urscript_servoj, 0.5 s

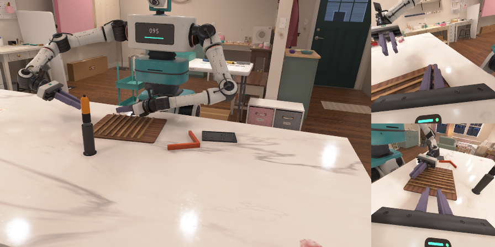R joints 71 55 -96 64 -26 83 -113, 450 -231 97, -22 87 -44, 97 24 0, 25. L joints 35 32 -75 99 -65 35 -81, 307 -116 45, -17 -94 -29, -98 18 0, 6. Torso joints 334. Base. Camera 1454 561 495, -89 -26 -37, -30 95 4
servoj([1.2365, 0.9592, -1.6679, 1.1213, -0.4595, 1.4470, -1.9755]) # right
rq_move(206) # right
servoj([0.6191, 0.5554, -1.3075, 1.7360, -1.1281, 0.6185, -1.4082]) # left
rq_move(243) # left
set_torso([0.334])
set_base([0.000, 0.000, 0.0000])

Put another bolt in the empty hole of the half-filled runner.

servoj([0.6107, 0.5526, -1.3047, 1.7236, -1.1250, 0.6242, -1.4257]) # left
rq_move(255) # left
